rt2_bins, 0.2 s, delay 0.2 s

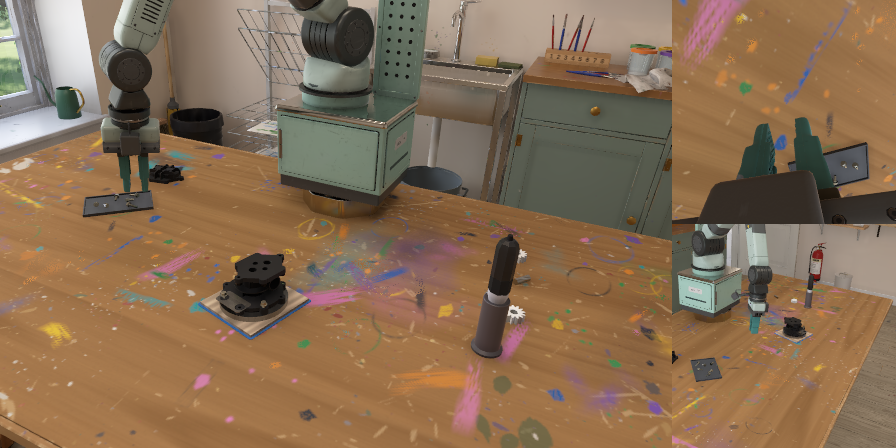R 383 -264 133, -1 -10 -100, 65 -76 6, 21. Camera 1057 463 545, -80 -37 -47, -43 90 3

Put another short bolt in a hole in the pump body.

0 109 98 126 137 120 125 198
